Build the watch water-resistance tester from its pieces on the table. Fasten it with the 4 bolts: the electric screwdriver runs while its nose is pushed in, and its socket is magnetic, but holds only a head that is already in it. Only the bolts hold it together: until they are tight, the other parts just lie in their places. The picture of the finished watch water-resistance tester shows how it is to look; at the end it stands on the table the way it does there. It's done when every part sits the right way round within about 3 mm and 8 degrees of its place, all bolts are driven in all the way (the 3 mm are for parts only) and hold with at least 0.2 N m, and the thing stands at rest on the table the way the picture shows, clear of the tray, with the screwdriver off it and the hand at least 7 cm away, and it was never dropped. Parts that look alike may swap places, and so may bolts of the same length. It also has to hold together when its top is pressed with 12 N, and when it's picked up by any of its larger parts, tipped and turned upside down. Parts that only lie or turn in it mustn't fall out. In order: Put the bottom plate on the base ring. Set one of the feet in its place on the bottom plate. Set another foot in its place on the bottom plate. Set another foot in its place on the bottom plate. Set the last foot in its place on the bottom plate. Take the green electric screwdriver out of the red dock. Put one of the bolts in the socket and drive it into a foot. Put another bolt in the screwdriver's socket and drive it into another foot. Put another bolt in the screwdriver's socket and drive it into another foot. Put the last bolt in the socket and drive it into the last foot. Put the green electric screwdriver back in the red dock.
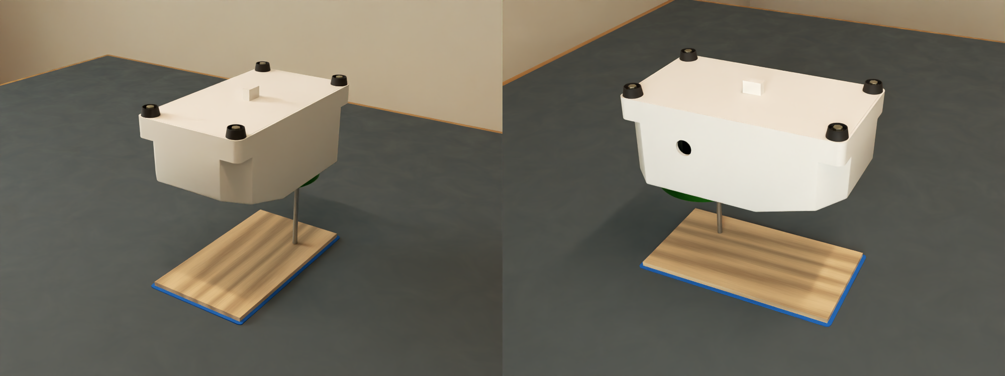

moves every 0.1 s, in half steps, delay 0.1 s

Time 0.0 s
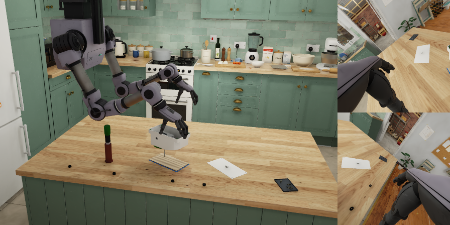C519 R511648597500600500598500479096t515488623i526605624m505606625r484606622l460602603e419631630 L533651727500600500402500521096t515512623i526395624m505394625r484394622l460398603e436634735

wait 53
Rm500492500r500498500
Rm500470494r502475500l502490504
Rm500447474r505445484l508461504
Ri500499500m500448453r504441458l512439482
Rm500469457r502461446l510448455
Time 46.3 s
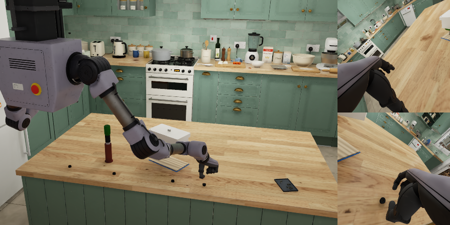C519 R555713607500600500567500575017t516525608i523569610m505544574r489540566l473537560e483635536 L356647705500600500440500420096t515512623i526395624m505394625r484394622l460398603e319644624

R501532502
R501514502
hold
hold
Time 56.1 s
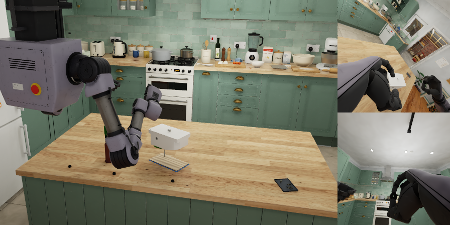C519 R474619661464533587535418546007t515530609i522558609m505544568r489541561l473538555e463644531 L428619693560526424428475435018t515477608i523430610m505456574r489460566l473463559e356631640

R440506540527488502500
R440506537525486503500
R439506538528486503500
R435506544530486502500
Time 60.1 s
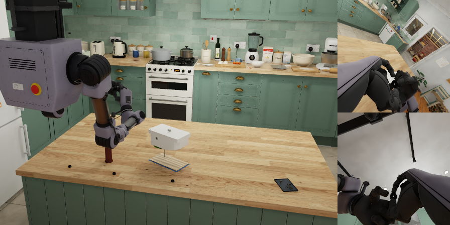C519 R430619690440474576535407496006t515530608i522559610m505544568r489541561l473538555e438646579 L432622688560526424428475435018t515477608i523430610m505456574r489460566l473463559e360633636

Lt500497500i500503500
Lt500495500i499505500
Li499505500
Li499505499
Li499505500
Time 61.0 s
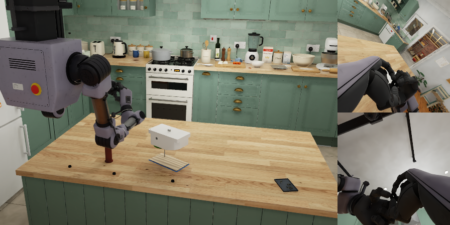C519 R430619690440474576535407496006t515530608i522559610m505544568r489541561l473538555e438646579 L432622688560526424428475435007t515471608i522441610m505456574r489460566l473463559e360633636

Lt500499500i500501499
Lt501499499i500502498m500500498r500500498l500500498
Lm500500497r500500497
Lt501496499i500504499m500500497l500500497
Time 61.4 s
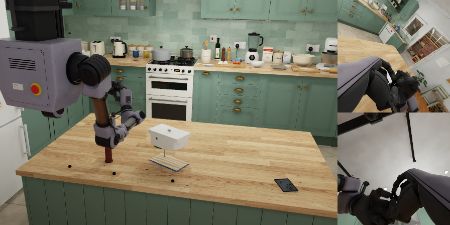C519 R430619690440474576535407496006t516530608i522559610m505544568r489541561l473538555e438646579 L432622688560526424428475435006t516470608i522442609m505456572r489460565l473463558e359633636

Lt500496499m500500497r500500497
Lm500500497l500499498
Lr500499498
Ll500499499
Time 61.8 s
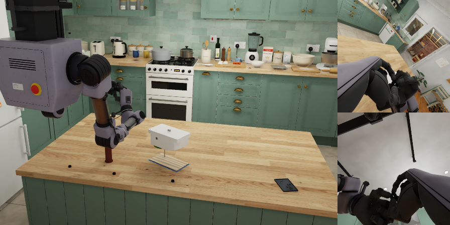C519 R430619690440474576535407496006t516530608i522559610m505544568r489541561l473538555e438646579 L432622688560526424428475435005t515470608i522443610m505456569r489460562l473462556e360633636

Lr500499499
hold
Rt501502499
Rt500501500i500499500
Rt500499500i500501500
hold
Rt500499500i500501500
Rt500499500i500501500
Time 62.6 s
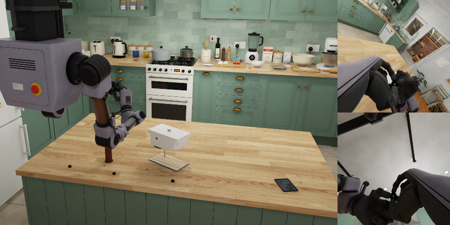C519 R430619690440474576535407496008t515529609i522560610m505544568r489541561l473538555e438646579 L432622688560526424428475435005t515470608i522443610m505456568r488459561l473461555e359633636

Rt500498500i500502500
Rt500494500i501507500m500500501r500500501l500500501 Li500503498
Ri501508500m500500503r500499503l500500503
Rt500497500m500500504r500499504l500499503
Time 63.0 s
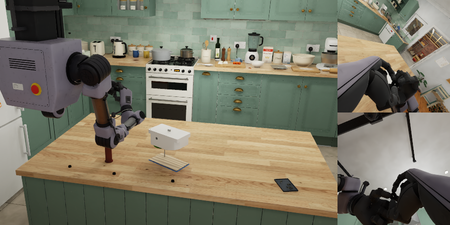C519 R430619690440474576535407496012t515527608i522562610m505544568r489541561l473538555e438646579 L432622688560526424428475435005t515470608i522443610m505456568r488459561l473461555e360633636

Rm500500504l500499503
Rt500501500m500500503r500500502
Lt501497499
Rr500500501l500500501
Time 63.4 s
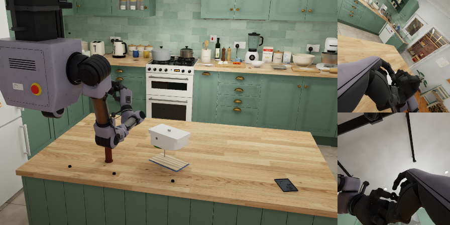C519 R430619690440474576535407496017t515524609i523568610m505544574r489540565l473537559e438646579 L432622688560526424428475435005t515470608i522443610m505456568r488459561l473461555e360633636

Rm500500501
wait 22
R505502496 L497498505
R515506483 L488494517
R525510470499500498500 L477492526503502500500
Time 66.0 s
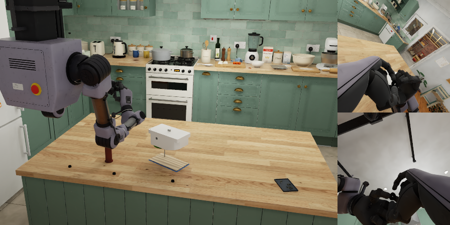C519 R431620690440474576535407496017t515524608i523568610m505544574r489540566l473537559e438646579 L431621689560526424428475435005t515470608i522443610m505456568r488459561l473461555e359633636

R534512463492502496500 L471500528508502504500
R539514462482504494500 L467508526515502509500
R541514465474506490500 L468516520517504512500
R543512471469506486500 L466520519520504512500
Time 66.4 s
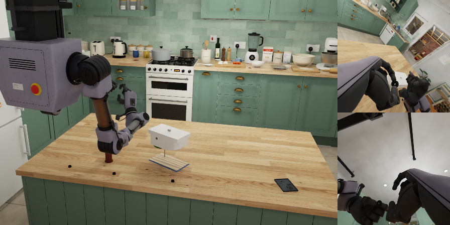C519 R439623682441486580531405506017t515524608i523568610m505544574r489540566l473537559e444649566 L424623695557536426428477434005t515470608i522443610m505456568r488459561l473461555e354631642

R543512474466508486500 L470522521523504513500
R541512475466508486500 L472522519523504513500
R540514476468508485500 L472524519521504514500
R538512477468508485500 L471524518521504514500
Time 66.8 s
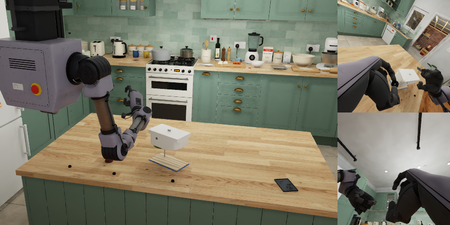C519 R447626677444509582522406526017t515524608i523568610m505544574r489540566l473537559e449650556 L418628699552550430428481433005t515470608i522443610m505456568r488459561l473461555e353630643

R538512477466508486500 L471524518521506514500
R537512479466508486500 L472524517523506513500
R538514480468508485500 L472522519523504513500
R538514480466510486500 L471522518521504514500
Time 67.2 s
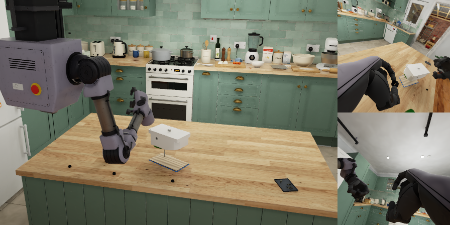C519 R456630672451535580515413547017t515524608i523568610m505544574r489540566l473537559e452649548 L412633703544565438427485433005t515470608i522443610m505456568r488459561l473461555e352630645

R540514479466510486500 L471522518521504514500
R541516478466508486500 L469524519521504514500
R541518478465508484500 L469524519523504513500
R540516479465508484500 L472522519523504513500
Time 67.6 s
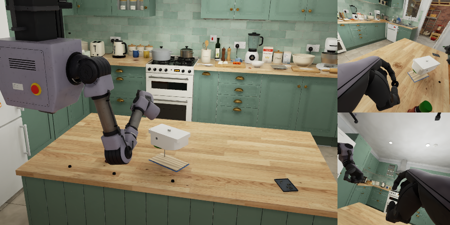C519 R465634667460558571510425566017t515524608i523568610m505544574r489540566l473537559e455648545 L405638707535578448427488433005t515470608i522443610m505456568r488459561l473461555e350630645

R538514480465508484500 L472522519523504513500
R541514481465508484500 L471522518521504514500
R541514481468508485500 L471524515521504514500t502497499
R538516480468508485500 L470522516521504514500
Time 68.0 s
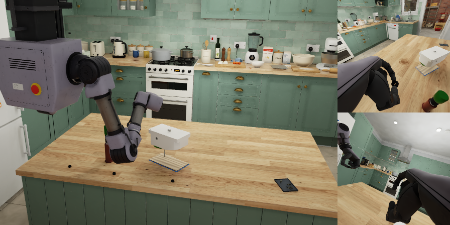C519 R473638662471578556507443582017t515524608i523569610m505544574r489540566l473537559e460647545 L399644712526588460426492433005t515470608i522443610m505456568r488459561l473461555e349631644

R536516482466508486500 L472524517520504512500t501497499
R538516483465508484500 L471524518523506513500
R539516482465506484500 L472526517523506513500
R539516482465506484500 L472524517521504514500
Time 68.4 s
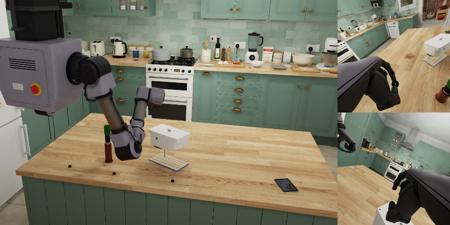C519 R482642658483591537507464593017t515524608i523569610m505544574r489540566l473537559e464646550 L392649716517595474424496435005t516470608i522443610m505456568r488459561l473461555e348633642

R539516482465508484500 L472526517521504514500
R536516482468508485500 L472524517523504513500
R534516481469506486500 L471524515523504513500
R530514484472506487500 L473524514520504512500
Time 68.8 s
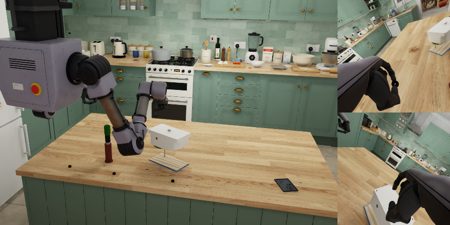C519 R490645652494599514510486599017t515524608i523569610m505544574r489540566l473537559e466645558 L386654720507599489423499437005t516470608i522443610m505456568r488459561l473461555e347635639

R524510489478504492500 L479518512516502510500
R515506493485502494500 L483512508511502507500
L494506502
R500500500
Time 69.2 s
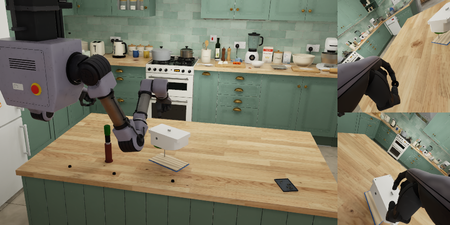C519 R495647649500600500512500599017t515524608i523569610m505544574r489540566l473537559e466644564 L382658722501600499421500438005t516470608i522443610m505456568r488459561l473461555e345637636

L500500500i500503499
hold
hold
B500498498
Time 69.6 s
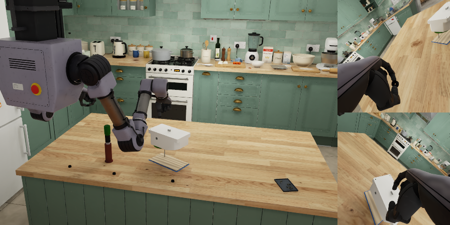C519 R495647650500600500512500599017t515524608i523569610m505544574r489540566l473537559e465644565 L381658723500600499421500438005t516470608i522443610m505456568r488459561l473461555e345637636

B499490491
B496477479
B494463465
L508504494500500500500 B492451455
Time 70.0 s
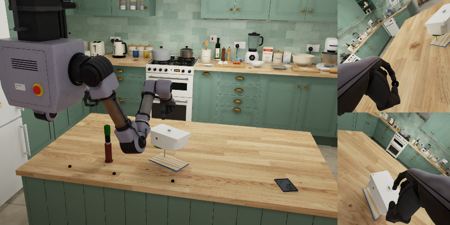C519 R503647642500600500516500599017t515524608i523569610m505544574r489540566l473537559e469644561 L393658720500600500419500442005t516470608i522443610m505456568r488459561l473461555e351637635

B490443447
B489439443
L500500497 B489438442
B489440444
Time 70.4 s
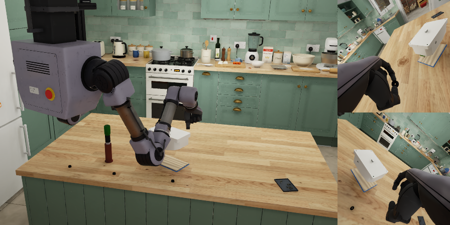C519 R535647608500600500531500595017t515524608i523569610m505544574r489540566l473537559e487644534 L438658701500600499411500455005t516470608i522443610m505456568r488459561l473461555e381637625

B490445449
B492455458
B495466467
B497479480
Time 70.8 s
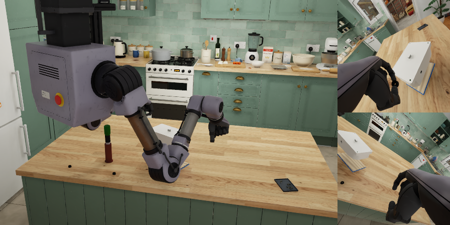C519 R559647573500600500544500590017t515524608i523569610m505544574r489540566l473537559e502644506 L476658680500600499405500468005t516470608i522443610m505456568r488459561l473461555e411637612

hold
hold
hold
hold
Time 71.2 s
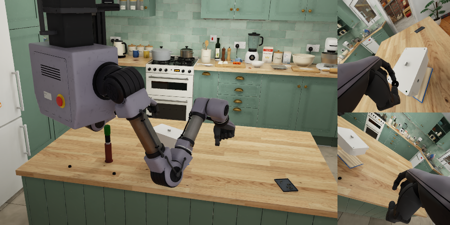C519 R561647568500600500546500589017t515524608i523569610m505544574r489540566l473537559e504644499 L480658677500600500405500470005t516470608i522443610m505456568r488459561l473461555e417637608

Lt500497499
hold
hold
hold
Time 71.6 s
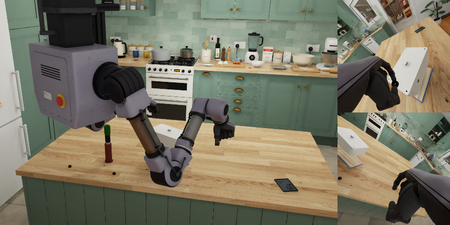C519 R562647568500600500546500589017t515524608i523569610m505544574r489540566l473537559e504644499 L481658676500600500405500470005t515470608i522443610m505456568r488459561l473461555e417637608

hold
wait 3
L500504500
L500514503
L500528503500498500500
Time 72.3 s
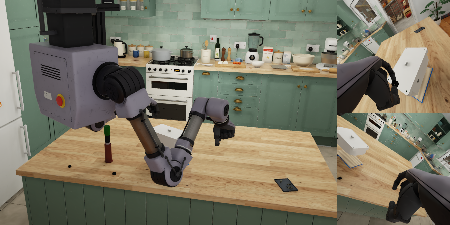C519 R562647568500600500546500589017t515524608i523569610m505544574r489540566l473537559e504644499 L481659676500600500405500470005t515470608i522443610m505456568r488459561l473461555e416637608

L500538503
L500540500
L500534500
L500526500
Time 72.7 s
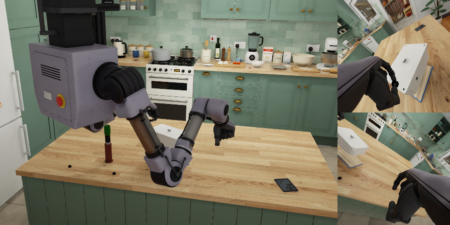C519 R562647568500600500546500589017t515524608i523569610m505544574r489540566l473537559e504644499 L481665677500600499405500469005t515470608i522443610m505456568r488459561l473461555e416638607

L500514500t501497499
hold
L500500500
hold
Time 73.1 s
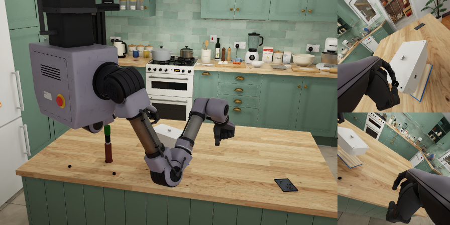C519 R562647568500600500546500589017t515524608i523569610m505544574r489540566l473537559e504644499 L481669677500600499405500469005t515470608i522443610m505456568r488459561l473461555e415639606

hold
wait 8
L500504500
L499510498
L499514498
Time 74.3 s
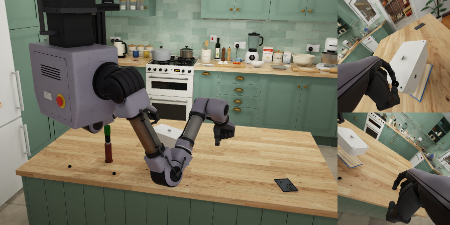C519 R562647568500600500546500589017t515524608i523569610m505544574r489540566l473537559e504644499 L481670677500600500405500469005t515470608i522443610m505456568r488459561l473461555e415639606

L500514497
L500512497
L499512498
L500512500
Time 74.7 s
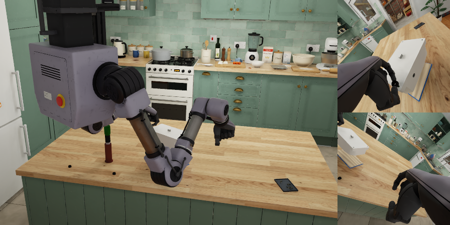C519 R562647568500600500546500589017t515524608i523569610m505544574r489540566l473537559e504644499 L481672676500600500405500469005t515470608i522443610m505456568r488459561l473461555e414639605

L500512500
L500510500
L500510500
L500510500
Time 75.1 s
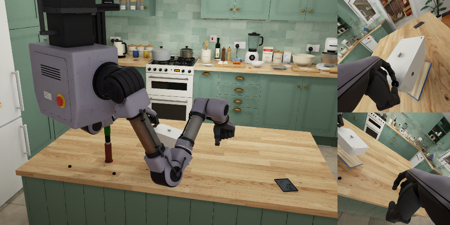C519 R562647568500600500546500589017t515524608i523569610m505544574r489540566l473537559e504644499 L481675676500600500405500469005t515470608i522443610m505456568r488459561l473461555e414640605

L500508500
L500506500
hold
L501502502
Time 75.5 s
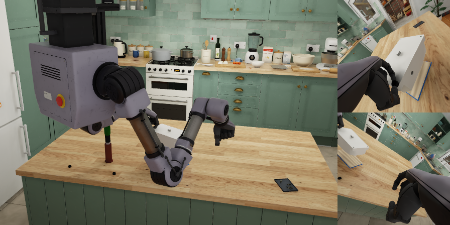C519 R562647568500600500546500589017t515524608i523569610m505544574r489540566l473537559e504644499 L481676676500600500405500469005t515470608i522443610m505456568r488459561l473461555e414640604

L501502502
L503502500i500503498
L503502500
L501504502
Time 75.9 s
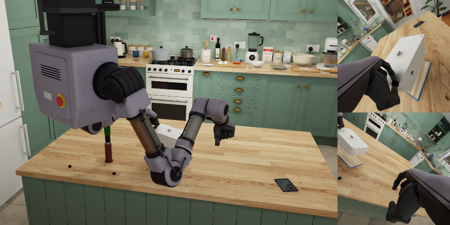C519 R562647568500600500546500589017t515524608i523569610m505544574r489540566l473537559e504644499 L481677676500600499405500469005t515470608i522443610m505456568r488459561l473461555e414640604

L501504502
L500500500
hold
L499500498
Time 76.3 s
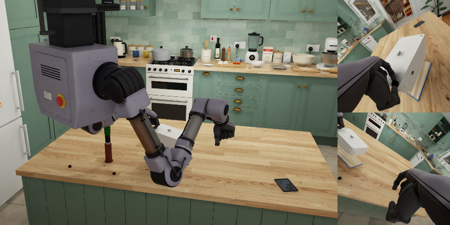C519 R562647568500600500546500589017t515524608i523569610m505544574r489540566l473537559e504644499 L481677676500600500405500469005t515470608i522443610m505456568r488459561l473461555e414640605

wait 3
Lt501498499i500502499
Lt500499500i500501500
Lt500501500i500499500
hold
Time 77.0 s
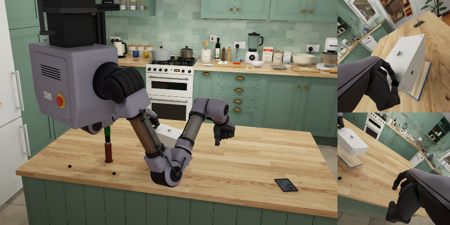C519 R562647568500600500546500589017t515524608i523569610m505544574r489540566l473537559e504644499 L481677676500600500405500469005t515470608i522443610m505456568r488459561l473461555e414640604

Lt500501500i500499500
Lt500501500i500499500
Lt500504500i500496499
Lt500508501i501490499m500500502r500501502l500500501
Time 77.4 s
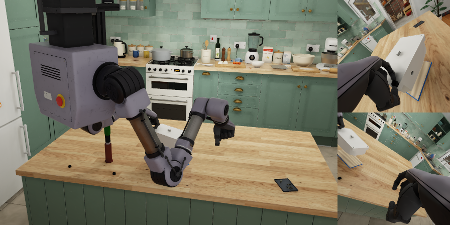C519 R562647568500600500546500589017t515524608i523569610m505544574r489540566l473537559e504644499 L481677676500600500405500469007t515471608i522441610m505456568r488459561l473461555e414640604

Lt500505500i501491500m500500504r500501503l500501503
Lt500501500m500500504r500501504
Lt500498500i500499501m500500503l500501503
Lt500498500m500500502r500500502
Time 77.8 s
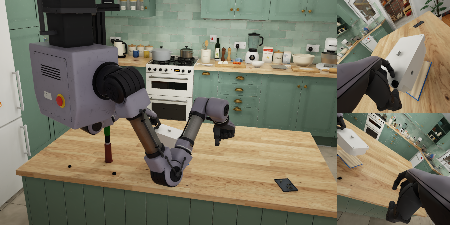C519 R562647568500600500546500589017t515524608i523569610m505544574r489540566l473537559e504644499 L481677676500600500405500469018t515477609i523432609m505456572r489460564l473462558e414640604

hold
Lm500500501r500500501
hold
hold
hold
hold
hold
hold
Li500500499
hold
hold
hold
Li500500501
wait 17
Li500500499
hold
hold
Li500500501
Li500500501
hold
hold
hold
hold
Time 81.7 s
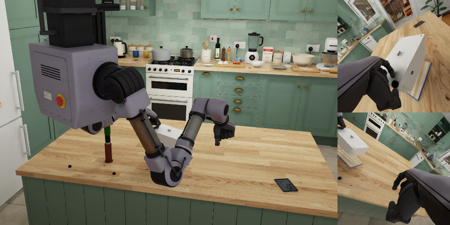C519 R562647568500600500546500589017t515524608i523569610m505544574r489540566l473537559e504644499 L481677676500600500405500469015t515475609i523433610m505456574r489460566l473463559e414640604

hold
hold
hold
hold
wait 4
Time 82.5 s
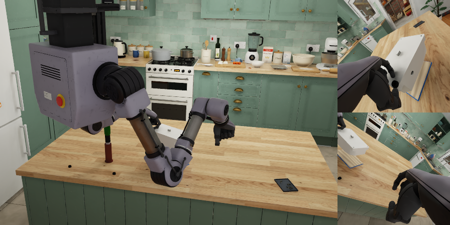C519 R562647568500600500546500589017t515524608i523569610m505544574r489540566l473537559e504644499 L481677676500600500405500469015t515475609i523433610m505456574r489460566l473463559e414640604

hold
hold
hold
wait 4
L500486500
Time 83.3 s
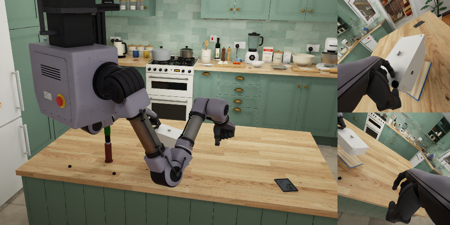C519 R562647568500600500546500589017t515524608i523569610m505544574r489540566l473537559e504644499 L481677676500600500405500469015t515475609i523433610m505456574r489460566l473463559e414640604

L499468498i500499500
L488456491500498500500t500501500
L474454483500494500500
L452470464500488500500
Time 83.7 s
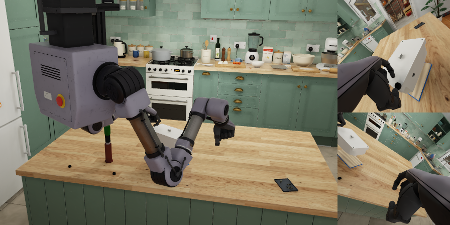C519 R562647568500600500546500589017t515524608i523569610m505544574r489540566l473537559e504644499 L480671676500600500405500468016t515475609i523432610m505456574r489460566l473463559e414640604

L435498450500484500500
L426526439498482501500
L429544442498484501500
L434556445500484500500
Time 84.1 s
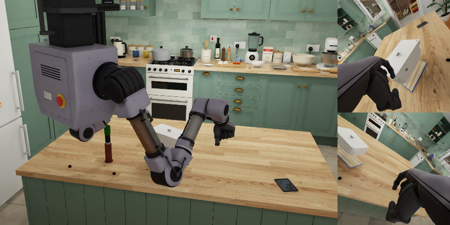C519 R562647568500600500546500589017t515524608i523569610m505544574r489540566l473537559e504644499 L468669666500600500409500459016t515476609i523432610m505456574r489460566l473463559e404646594

L438566450500484500500
L438570450498486501500
L439570451498486501500
L437568453500484500500
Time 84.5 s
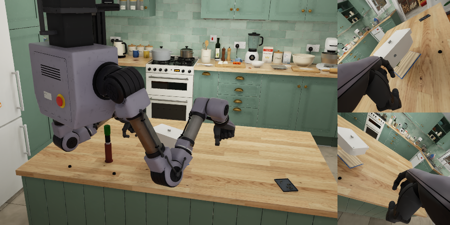C519 R562647568500600500546500589017t515524608i523569610m505544574r489540566l473537559e504644499 L454682655500600500414500449017t515476609i523432610m505456574r489460566l473463559e389651579

L439568451500484500500
L439570451500486500500
L440570453500486500500
L447568458500486500500
